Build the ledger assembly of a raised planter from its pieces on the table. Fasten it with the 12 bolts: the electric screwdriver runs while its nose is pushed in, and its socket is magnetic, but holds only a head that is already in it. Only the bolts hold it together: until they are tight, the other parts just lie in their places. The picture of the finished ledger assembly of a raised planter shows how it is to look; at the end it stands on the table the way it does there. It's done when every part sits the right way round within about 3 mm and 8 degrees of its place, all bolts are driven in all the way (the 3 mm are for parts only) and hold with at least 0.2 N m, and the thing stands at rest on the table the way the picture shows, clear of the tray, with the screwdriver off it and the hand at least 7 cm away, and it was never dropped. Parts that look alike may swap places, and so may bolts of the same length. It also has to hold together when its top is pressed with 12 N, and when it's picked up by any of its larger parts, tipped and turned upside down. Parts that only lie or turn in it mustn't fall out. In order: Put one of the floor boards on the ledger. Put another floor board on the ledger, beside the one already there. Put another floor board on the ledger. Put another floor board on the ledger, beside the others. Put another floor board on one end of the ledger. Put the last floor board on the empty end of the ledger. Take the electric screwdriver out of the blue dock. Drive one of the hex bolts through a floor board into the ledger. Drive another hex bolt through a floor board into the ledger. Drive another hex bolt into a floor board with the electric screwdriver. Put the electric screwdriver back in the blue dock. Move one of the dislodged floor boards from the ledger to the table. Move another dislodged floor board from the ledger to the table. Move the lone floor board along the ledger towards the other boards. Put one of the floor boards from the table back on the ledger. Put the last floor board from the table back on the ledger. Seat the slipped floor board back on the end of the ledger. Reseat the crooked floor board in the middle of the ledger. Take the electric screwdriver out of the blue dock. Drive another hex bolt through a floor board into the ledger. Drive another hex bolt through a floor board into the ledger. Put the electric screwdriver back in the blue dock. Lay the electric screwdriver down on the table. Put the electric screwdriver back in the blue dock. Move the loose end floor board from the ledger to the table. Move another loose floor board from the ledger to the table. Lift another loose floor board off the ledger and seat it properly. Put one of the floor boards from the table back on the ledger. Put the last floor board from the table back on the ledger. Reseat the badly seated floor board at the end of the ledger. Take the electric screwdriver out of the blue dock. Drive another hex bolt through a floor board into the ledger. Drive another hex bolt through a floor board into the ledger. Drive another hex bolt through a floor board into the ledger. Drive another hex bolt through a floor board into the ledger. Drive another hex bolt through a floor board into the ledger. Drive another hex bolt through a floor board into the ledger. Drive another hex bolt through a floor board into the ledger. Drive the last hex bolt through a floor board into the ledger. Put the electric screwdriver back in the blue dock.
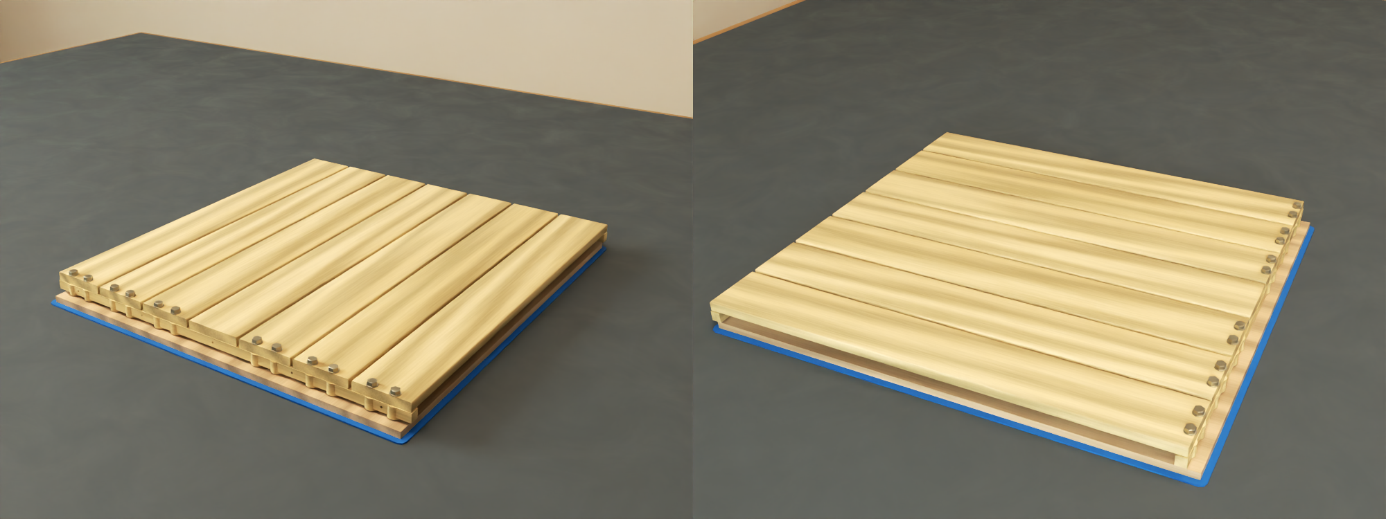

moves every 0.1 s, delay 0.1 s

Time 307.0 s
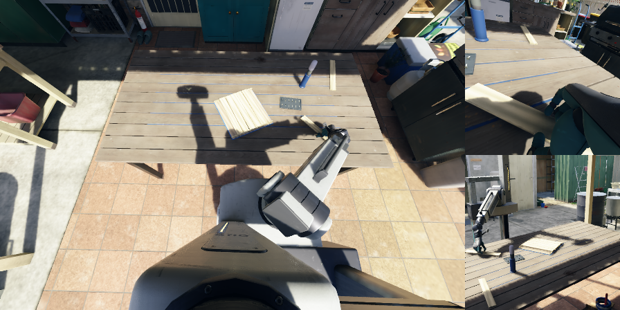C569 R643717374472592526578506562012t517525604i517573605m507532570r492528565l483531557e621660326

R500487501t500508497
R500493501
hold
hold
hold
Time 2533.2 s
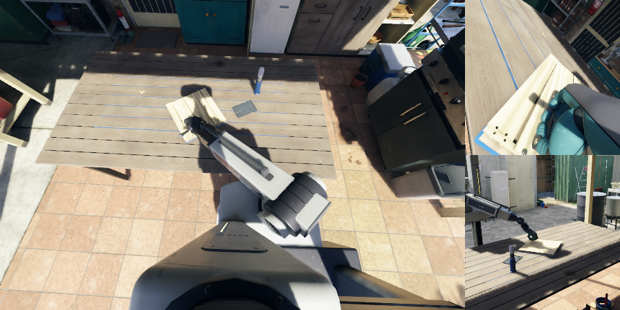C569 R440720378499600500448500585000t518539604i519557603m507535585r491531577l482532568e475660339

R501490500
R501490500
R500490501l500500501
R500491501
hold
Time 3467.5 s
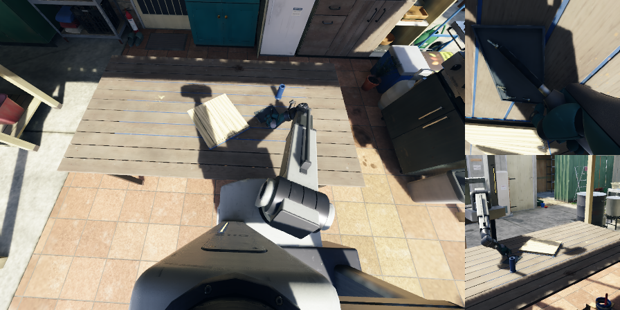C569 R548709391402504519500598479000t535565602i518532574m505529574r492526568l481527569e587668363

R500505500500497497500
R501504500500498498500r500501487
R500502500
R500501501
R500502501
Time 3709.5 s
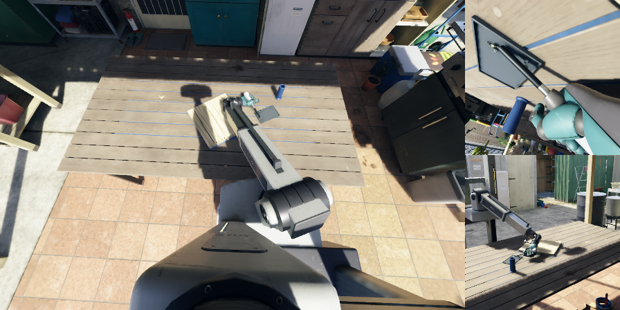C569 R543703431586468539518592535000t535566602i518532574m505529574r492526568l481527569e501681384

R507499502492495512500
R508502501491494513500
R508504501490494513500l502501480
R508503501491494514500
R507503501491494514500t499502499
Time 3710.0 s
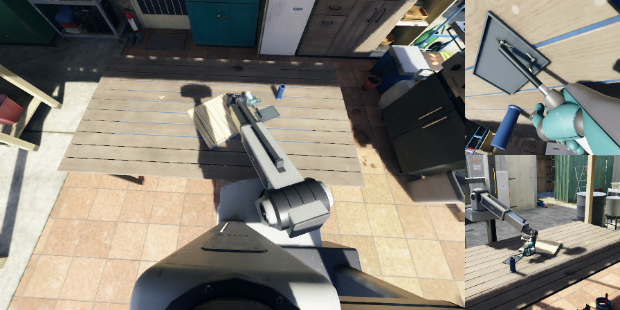C569 R547705432586492550497598522000t535566602i518532574m505529574r492526568l481527569e510670382

R507504501491494514500
R507505501491494514500
R507506500490494514500l501500480
R505506499490494514500
R505506499491494513500
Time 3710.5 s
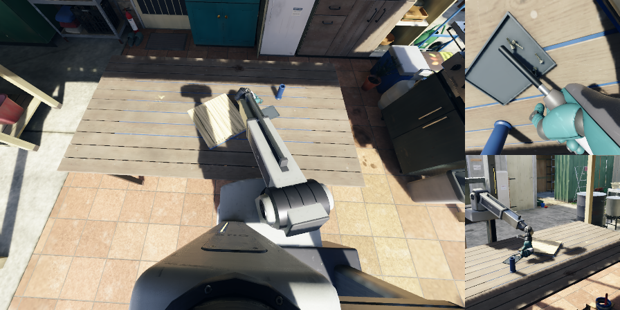C569 R549710432577524559469595502000t535566602i518532574m505529574r492526568l480527569e522661382

R503504500494496509500
hold
R501500500499500502500l502501480
R501500500
hold
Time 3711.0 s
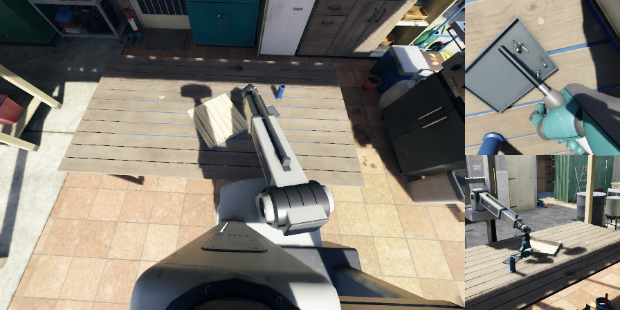C569 R550711432573533560461592496000t535566602i518532574m505529574r492526568l481527569e526659383

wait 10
Rt499501500
hold
hold
hold
hold
hold
Rt499502499
hold
hold
hold
hold
Rt498502498
hold
hold
Rt499502499
hold
hold
hold
hold
hold
hold
hold
hold
Rt499502500
hold
hold
Rt499502499
hold
hold
R501498501t499502498
R501492503501503498500
R501486506502506495500
R500484510503510493500
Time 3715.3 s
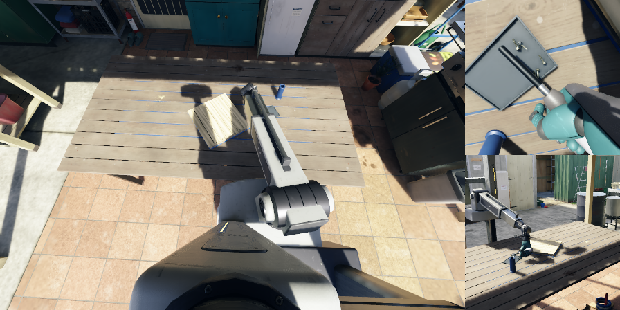C569 R550708433576530557465593499000t535565601i518532574m505529574r492526568l481527569e524658384

R499485512504512491500
R497489513504513490500
R495492513504513490500
R495495513505513490500
R495499512505512491500
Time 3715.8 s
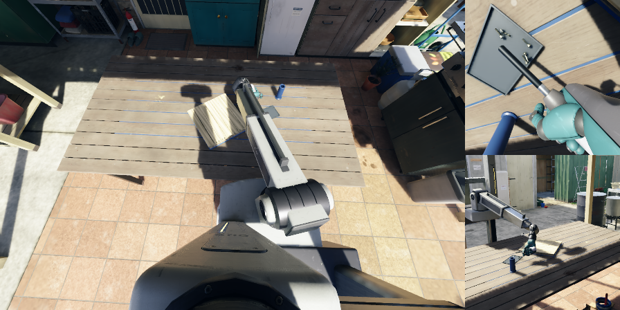C569 R549702439592510539483598513000t535565601i518532574m505529574r492526568l481527569e512661396

R495502510504512491500
R496504509504512490500
R497509506504510492500
R499512503503508495500
R501508501l501500480
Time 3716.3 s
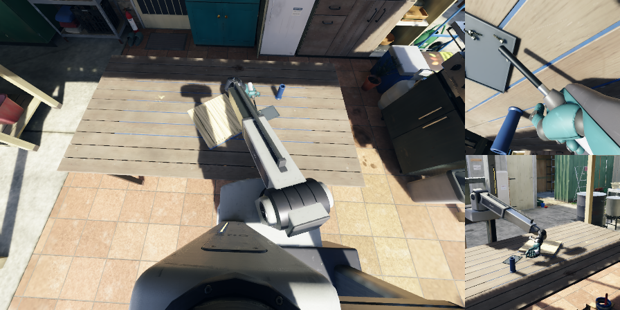C569 R547705442598493520502598522000t535565601i518532574m505529574r492526568l481527569e503672407

R501502500500501499500
hold
hold
hold
Rl502501480
Rt498502500
hold
hold
Rt499502499
hold
hold
hold
hold
hold
Rt499502498
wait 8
R501500500500500501500
R501502501499498503500
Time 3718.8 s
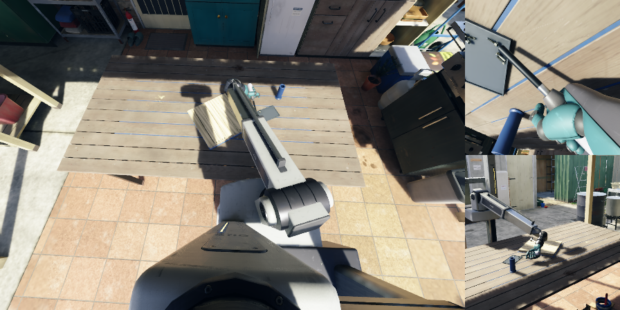C569 R547706442598493519503598522000t535566601i518532574m505529574r492526568l481527569e503673407

R501503501499497505500t499502500
R502503501499496506500
R501504500498496506500
R501504500498496506500
R500504501499496505500
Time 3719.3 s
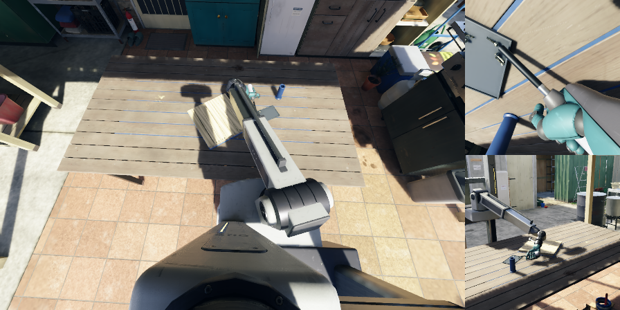C569 R547709443596502526492598519000t536565602i518532574m505529574r492526568l481527569e506671405

R501503501499497503500
R501502500
R501501500t498502498
R501501500
R502502500
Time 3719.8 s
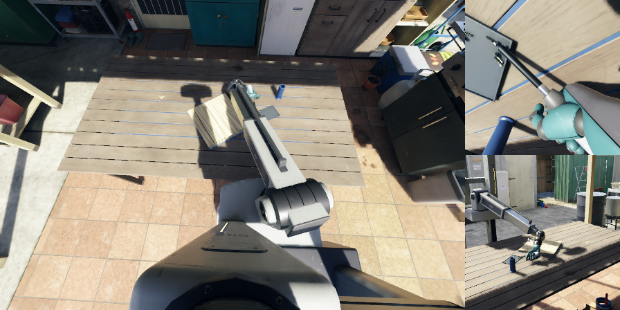C569 R547710443596504528491598518000t535565602i518532574m505529574r492526568l481527569e507671405

hold
R502501500
R502501500t499502499
R501502500
hold
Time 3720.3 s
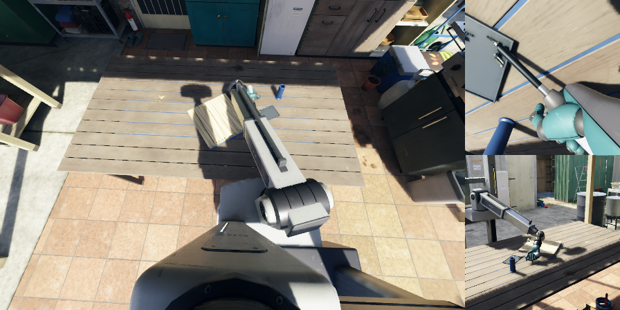C569 R548711443596504528491598517000t535565602i518532574m505529574r492526568l481527569e507672405

R501499500
R501499500
hold
hold
hold
hold
Rt499503499
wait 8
Rl501500480
Rt499503498
hold
hold
hold
hold
Rl502501480
hold
hold
hold
R500500501
hold
R500500500
R500499499
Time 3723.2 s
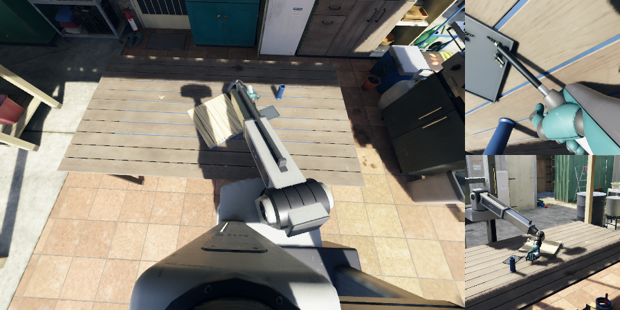C569 R548711443596504528491598517000t535565602i518532574m505529574r492526568l481527569e507671405

R500499498
R501500497
R502500495
R503499493
R503499492
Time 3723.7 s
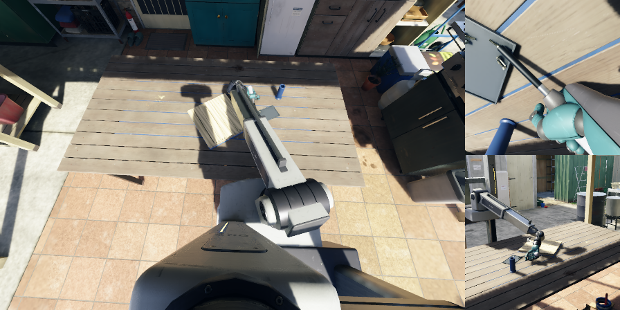C569 R548710441596504528491598518000t535565602i518532574m505529574r492526568l481527569e507671402

R503500492
R503500492
R503500492
R503500492
R503500492
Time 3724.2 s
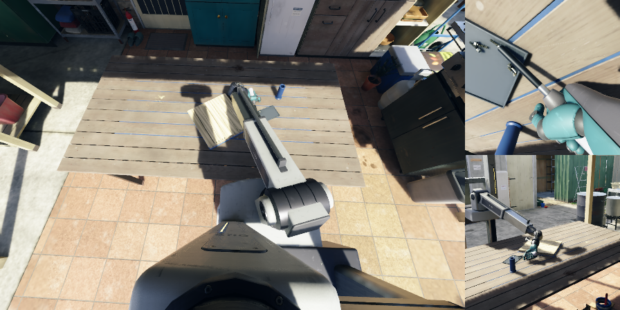C569 R549710436596504528491598518000t535565602i518532574m505529574r492526568l481527569e509671398

R503500492
R503500492
R503500492
R504500492
R504500492
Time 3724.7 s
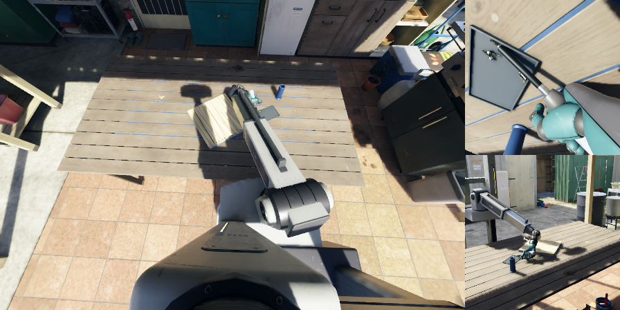C569 R550710432596504528491598518000t535565602i518532574m505529574r492526568l481527569e510671393

R504500493
R504500492
R503500492
R502500494
hold
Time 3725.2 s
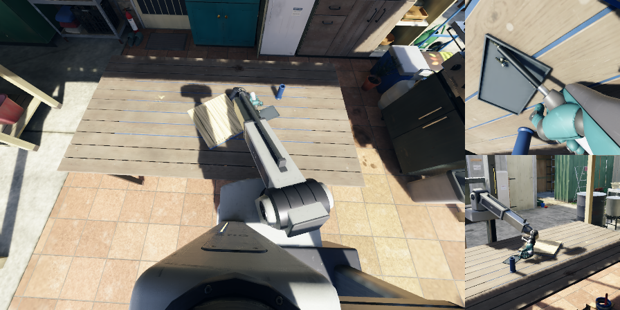C569 R552710427596504529491598518000t535565602i518532574m505529574r492526568l481527569e511671389

hold
hold
hold
hold
hold
hold
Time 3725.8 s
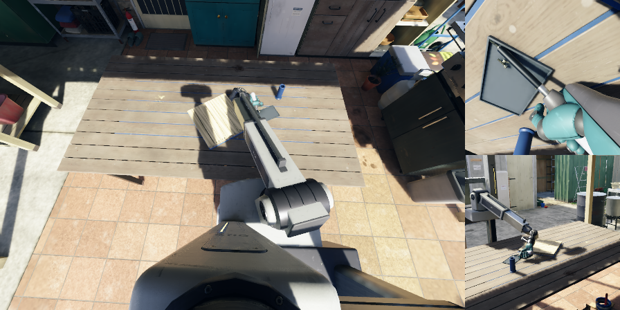C569 R552710427596504528491598518000t535565602i518532574m505529574r492526568l480527569e511671389

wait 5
Rl501500480
hold
hold
hold
Rl502501480
hold
hold
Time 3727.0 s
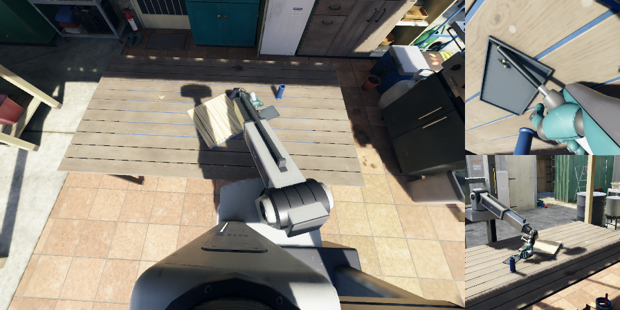C569 R552710427596504528491598518000t535565602i518532574m505529574r492526568l480527569e511671389

hold
hold
hold
hold
Rl502501480
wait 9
Rr501501488
hold
hold
Rt498502499
R502500499501502501500r500501488
R505500497501505501500
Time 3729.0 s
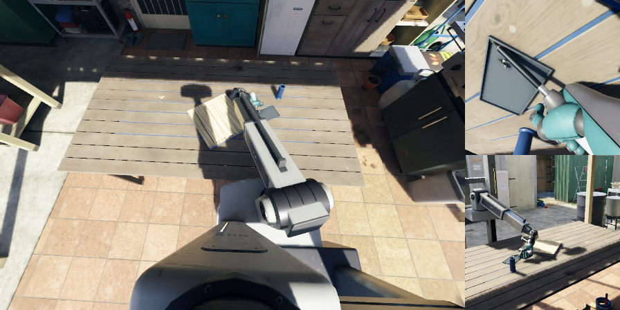C569 R552710427596504528491598518000t535565602i518532574m505529574r492526568l480527569e511671389

R506498497501506499500
R504497499502505495500
R501498500501502498500
R499503501499497507500r500501488
R500503501498496509500
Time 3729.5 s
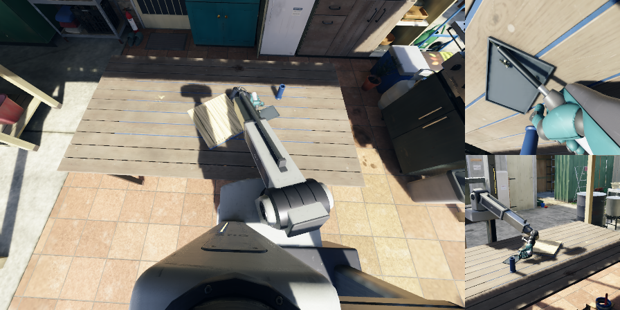C569 R554710427597505524491598518000t535565602i518532574m505529574r492526568l480527569e512670391

R501500499500500502500t499503499
R501498499501502497500
hold
hold
R500500500501501500500t499503498
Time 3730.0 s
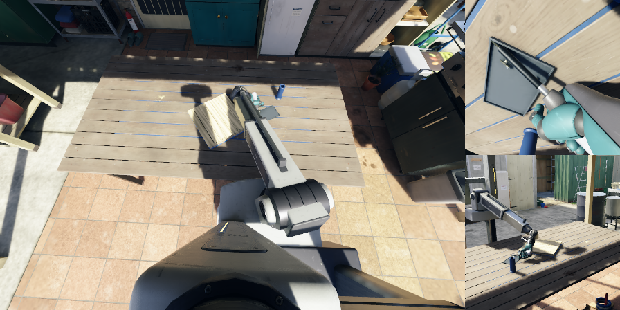C569 R554710426597504523491598518000t535565603i518532574m505529574r492526568l480527569e512670391

hold
hold
hold
hold
hold
Rr499501488
hold
Rt499503498
hold
hold
Rr500501488
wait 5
Rr500501488
hold
Rt499502498
hold
hold
Rr501501488
hold
hold
hold
Rt499502499
Rr500501488
Rl501500480
Rt499502500
hold
Rr500501488
Rl502501480
Rr499501488
hold
Rt498503498
hold
hold
Rt499503498
hold
Rr500502488
hold
hold
R501499499
R501498498
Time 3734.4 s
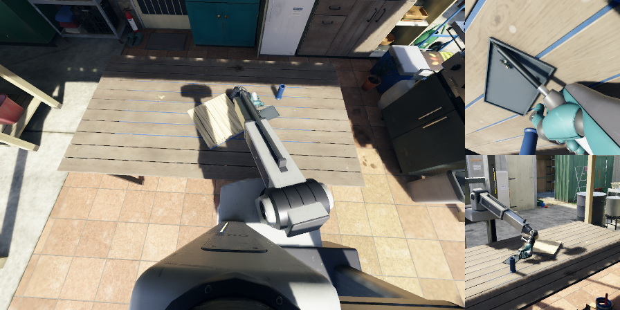C569 R554710426597504523492598518000t535565602i518532574m505529574r491526568l480527569e512670391

R501498498r500501488
R501498499
R501498499
R501497499
R501497498
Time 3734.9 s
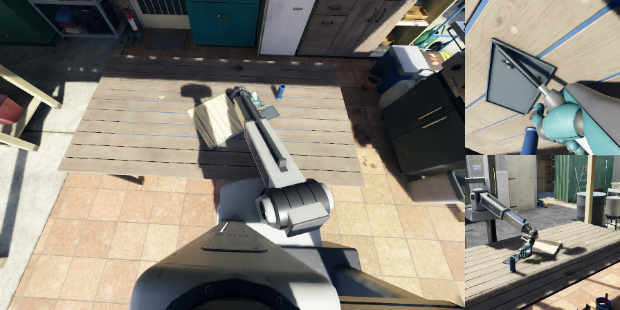C569 R554709426597504523492598519000t535566602i518532574m505529574r492526568l480527569e512670390

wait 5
Rt499502499
hold
hold
hold
hold
Rr501501488
hold
hold
hold
R501499500r500501487
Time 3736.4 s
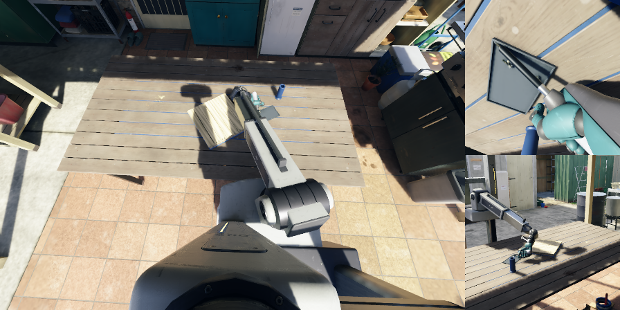C569 R554709425597504523492598520000t535566602i518532574m505529574r492526568l480527569e512669390

R501499501
R501497503
R502495505t499501500
R502493506r499501488
R503493506
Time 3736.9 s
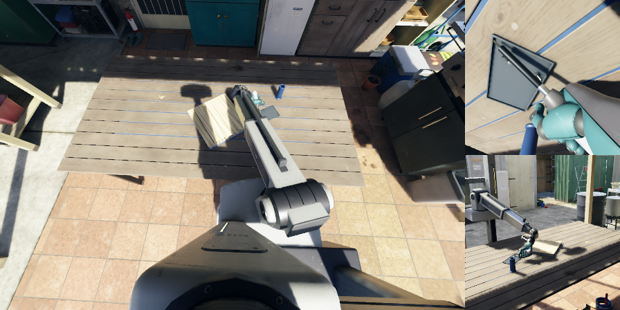C569 R554707427597504523492598519000t535565602i518532574m505529574r492526568l481527569e512668392

R504493506
R505495508
R505497510t499502499
R505498510
R505499508
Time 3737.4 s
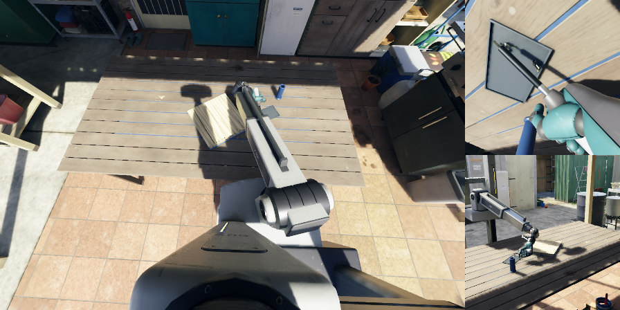C569 R556705432597504523492598519000t535565602i518532574m505529574r492526568l481527569e514666396

R503499505
hold
hold
Rt499502498
R501500500
hold
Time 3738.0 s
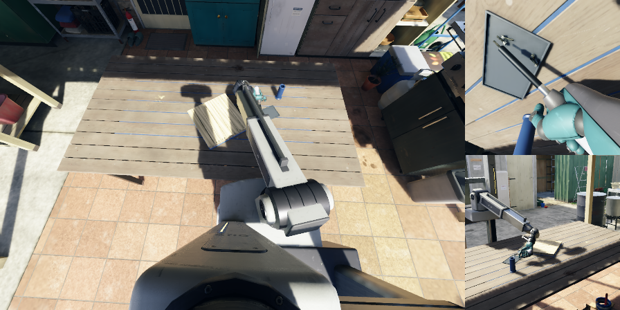C569 R557705433597504523492598519000t535565601i518532574m505529574r492526568l481527569e515666397

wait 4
Rt499502500
Rr500501488l502501479
hold
hold
Rt498502499
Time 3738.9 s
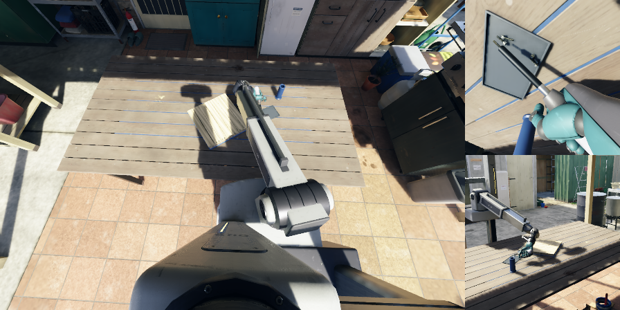C569 R557705433597504523492598519000t535565602i518532574m505529574r492526568l481527569e515666397

hold
hold
hold
hold
Rt499502498l502501480
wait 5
Rl501500480
hold
hold
hold
Rt499501500
Rl502501480
hold
hold
hold
hold
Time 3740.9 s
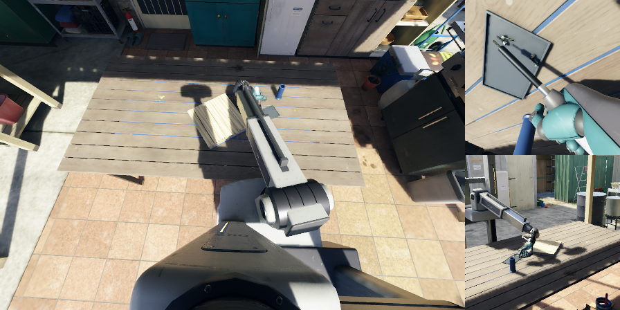C569 R557705433597504523492598519000t535565602i518532574m505529574r492526568l481527569e515666397

Rt499502499
hold
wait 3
R499497499501500501500
R495491495503500503500
R489486491506501504500
